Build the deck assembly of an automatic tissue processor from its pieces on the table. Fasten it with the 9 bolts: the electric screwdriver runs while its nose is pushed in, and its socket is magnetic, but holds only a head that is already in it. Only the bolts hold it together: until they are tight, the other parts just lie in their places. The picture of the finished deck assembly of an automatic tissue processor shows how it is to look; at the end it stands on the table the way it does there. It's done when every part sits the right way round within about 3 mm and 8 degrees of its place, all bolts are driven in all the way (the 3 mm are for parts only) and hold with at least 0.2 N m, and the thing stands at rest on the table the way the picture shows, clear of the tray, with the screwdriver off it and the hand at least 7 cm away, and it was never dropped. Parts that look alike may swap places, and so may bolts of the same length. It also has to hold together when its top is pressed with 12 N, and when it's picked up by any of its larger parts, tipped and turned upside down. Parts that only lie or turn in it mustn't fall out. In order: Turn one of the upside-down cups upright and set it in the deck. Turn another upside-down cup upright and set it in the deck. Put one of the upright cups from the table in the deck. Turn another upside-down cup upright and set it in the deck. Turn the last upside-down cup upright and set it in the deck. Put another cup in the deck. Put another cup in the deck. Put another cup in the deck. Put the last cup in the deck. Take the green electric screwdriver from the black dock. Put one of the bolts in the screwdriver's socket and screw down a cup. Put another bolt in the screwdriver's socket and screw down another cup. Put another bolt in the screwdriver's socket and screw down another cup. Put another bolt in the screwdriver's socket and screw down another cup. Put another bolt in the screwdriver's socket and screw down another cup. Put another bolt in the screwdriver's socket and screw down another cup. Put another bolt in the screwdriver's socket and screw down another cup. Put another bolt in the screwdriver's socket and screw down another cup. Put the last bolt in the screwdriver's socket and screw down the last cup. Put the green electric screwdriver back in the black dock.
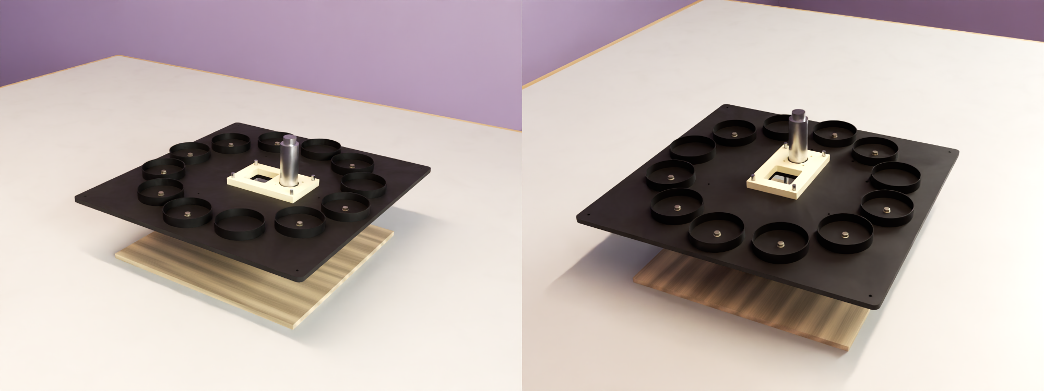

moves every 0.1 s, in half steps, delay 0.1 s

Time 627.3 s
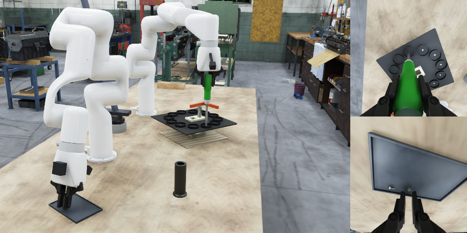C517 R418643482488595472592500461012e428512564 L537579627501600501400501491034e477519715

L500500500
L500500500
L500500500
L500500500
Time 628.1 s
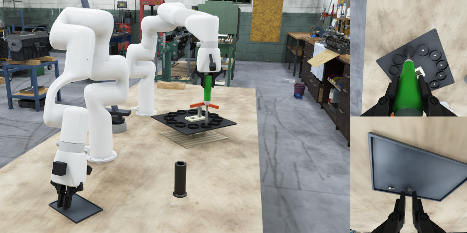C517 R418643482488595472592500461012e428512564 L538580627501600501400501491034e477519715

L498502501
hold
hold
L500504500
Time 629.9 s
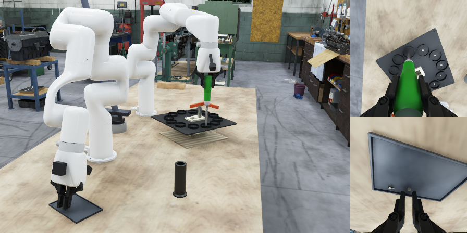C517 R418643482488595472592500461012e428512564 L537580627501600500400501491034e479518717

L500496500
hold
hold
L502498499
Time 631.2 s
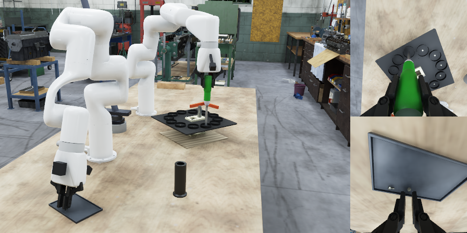C517 R418643482488595472592500461012e428512564 L537580627501600500400501491034e480519717

hold
hold
L500498500
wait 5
L499498498
hold
hold
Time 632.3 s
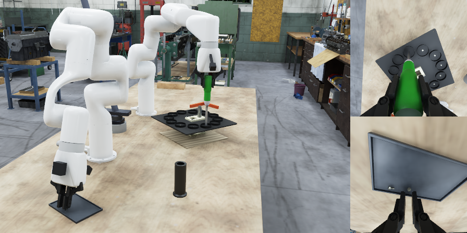C517 R418643482488595472592500461012e428512564 L537580627501600500400501491034e481519717

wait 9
L501498502
L501500504
hold
hold
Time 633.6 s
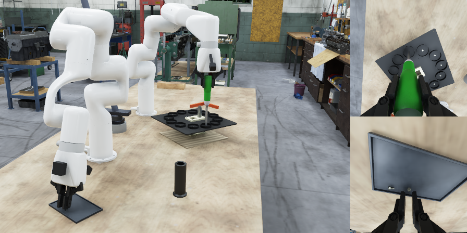C517 R418643482488595472592500461012e428512564 L538580627501600500400501491034e481519718

hold
hold
L497500499
hold
hold
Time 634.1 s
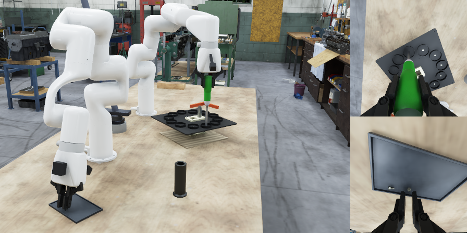C517 R418643482488595472592500461012e428512564 L538580627501600500400501491034e481519718

hold
hold
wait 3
Le513502507
hold
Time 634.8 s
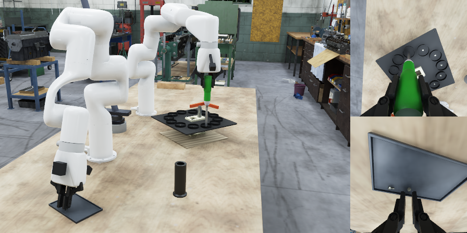C517 R418643482488595472592500461012e428512564 L537580627501600500400501491034e481519718

hold
L500502500
L499504498
L498506501
L498510501
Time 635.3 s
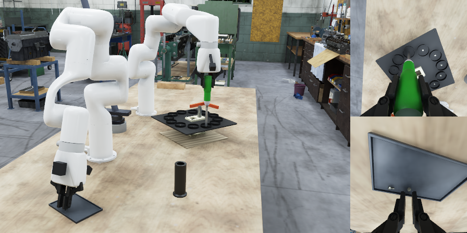C517 R418643482488595472592500461012e428512564 L537580627501600501400501491034e482519718

hold
L498510501
L499510503
hold
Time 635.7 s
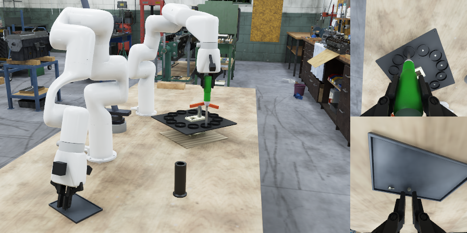C517 R418643482488595472592500461012e428512564 L537580627502600500400502491034e482518719

L499510503
hold
hold
hold
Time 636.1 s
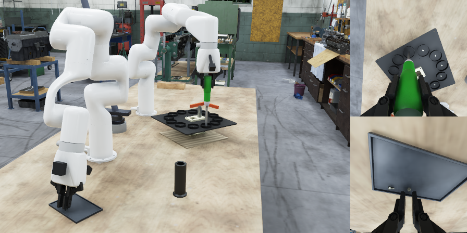C517 R418643482488595472592500461012e428512564 L537581628502600500400502491034e481518719

hold
hold
L498510501
L498512501
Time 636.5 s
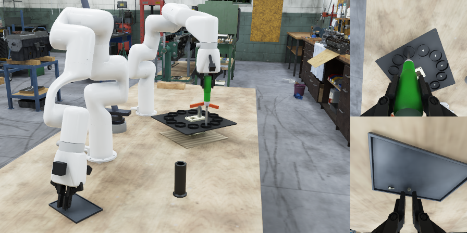C517 R418643482488595472592500461012e428512564 L537581628502600500400502491034e482518719

hold
hold
hold
L499512503
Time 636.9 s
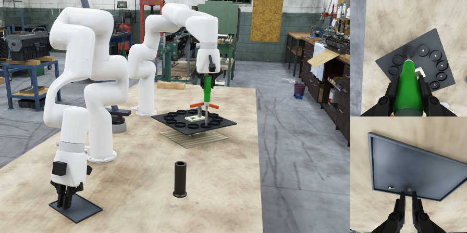C517 R418643482488595472592500461012e428512564 L537581628502600500400502491034e482518719

hold
hold
hold
L498512501
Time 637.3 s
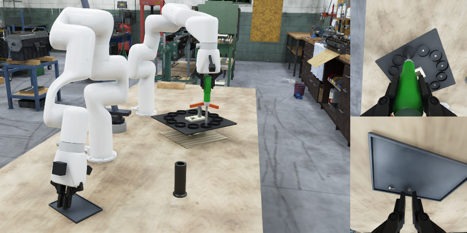C517 R418643482488595472592500461012e428512564 L537581628502600500400502491034e481518719

R501502497
R501504497
R501506497
R500506500
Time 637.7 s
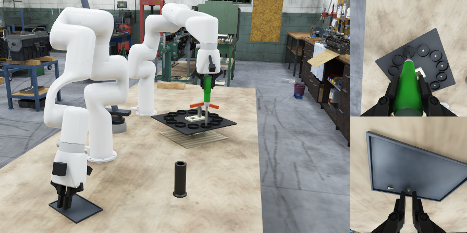C517 R418644482488595472592500461012e428513564 L537581628502600500400502491034e482518719

R502506499
R502506499 L498512501
R500506500
R500506500
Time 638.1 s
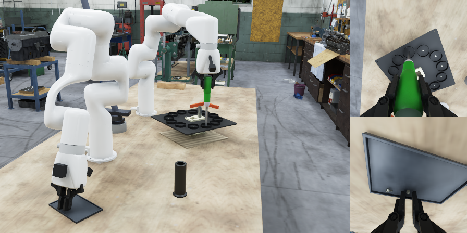C517 R418645482488595472592500461012e428513562 L537581628502600500400502490034e482518719

R501506502 L499512503
R500500500
hold
hold
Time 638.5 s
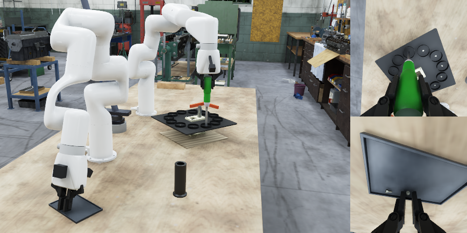C517 R418645482488595471592500461012e429513562 L537582628502600500400502491034e482518719

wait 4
L498512501
hold
hold
hold
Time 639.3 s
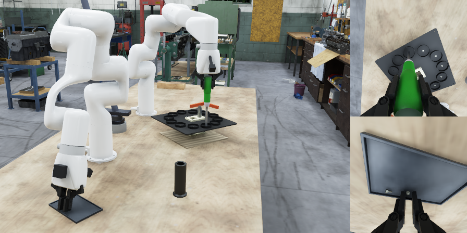C517 R418645482488595472592500461012e429513562 L537582628502600500400502491034e482518719

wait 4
R500500500500500500494
R500502500500500500494 L498506501
R500502500500500500494 L499498498
R500502500500500500491 L501484497
L500474500
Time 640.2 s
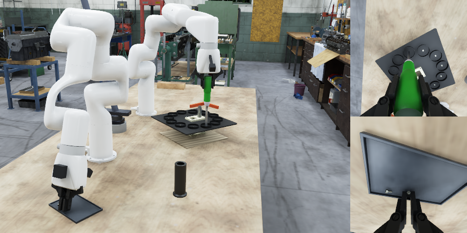C517 R418646482488595471592500461007e429513562 L537581627501600500400501491034e482519718

L500460500
L502452499
L502468499
L500480500
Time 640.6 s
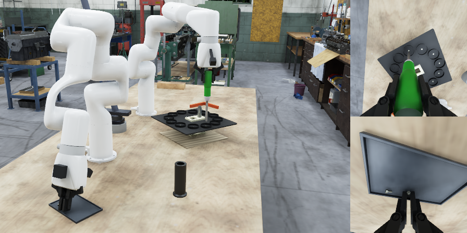C517 R418646482488595471592500461006e429513562 L538574627501600500400501491034e482519718

hold
L500494500
hold
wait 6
R503498503
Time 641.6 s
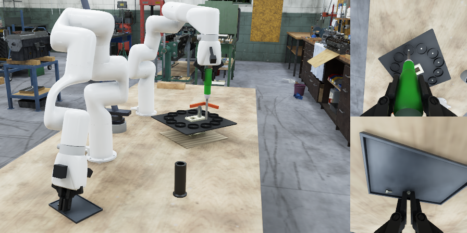C517 R418646482488595471592500461006e429513562 L537572627501600500400501491034e482519718

R508496506
R508498506
R508502504
hold
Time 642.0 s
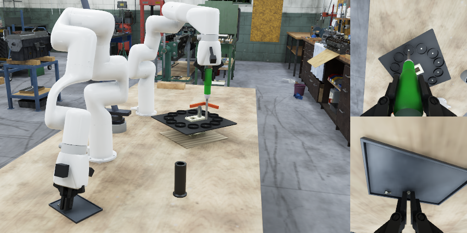C517 R419645483488595471592500461006e429513563 L537572627501600500400501491034e482519718

hold
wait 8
R500500500500500500514
R500500500500500500506
hold
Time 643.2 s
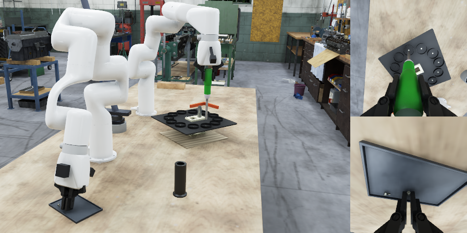C517 R420646483488595471592500461006e429513563 L537572627501600500400501491034e482519718

hold
R500498500502500499497
R499490498504500499500
R498480494508500498489
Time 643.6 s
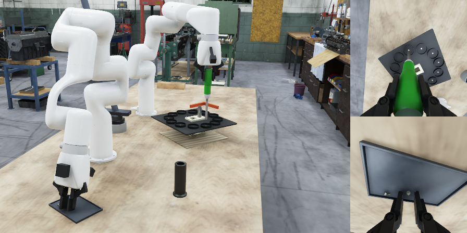C517 R420645483488595473592500461020e428513564 L537572627501600500400501491034e482519718

R493478490511500495500
R495486491515500493500
R498500492511502495500
R501510497
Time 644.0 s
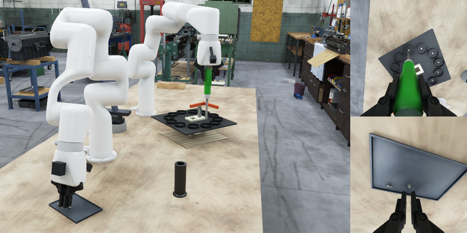C517 R419642481492598480592500461009e427512565 L537572627501600500400501491034e482519718

hold
hold
hold
hold
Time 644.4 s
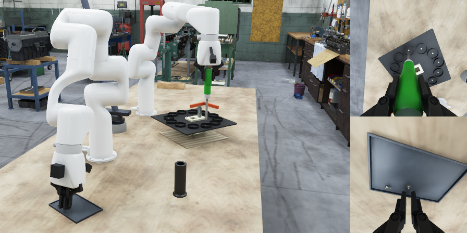C517 R419643481492598481592500460009e427513564 L537572627501600500400501491034e482519718

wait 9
R500502500
R500506500
R500508500
R500508500
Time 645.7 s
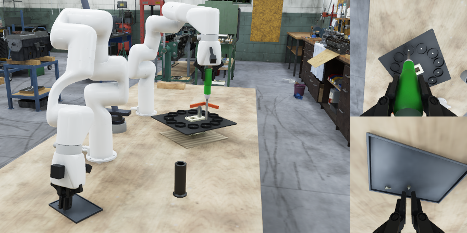C517 R419644481492598481592500460009e427513563 L537572627501600500400501491034e482519718

R499508498
R500508500
R500508500
R500506500
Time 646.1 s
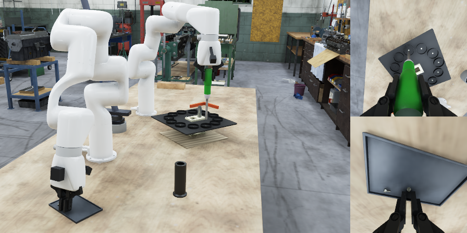C517 R419646481492598481592500460009e428513561 L537572627501600500400501491034e482519718

R500506500
R500500500
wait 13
R500500500500500500495
hold
R500502500
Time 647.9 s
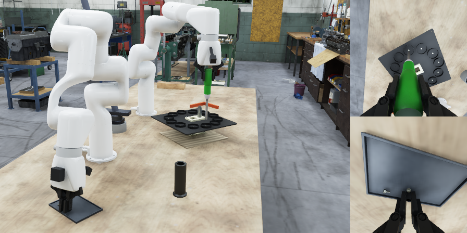C517 R419646481492598481592500460009e428513561 L537572627501600500400501491034e482519718

hold
hold
hold
hold
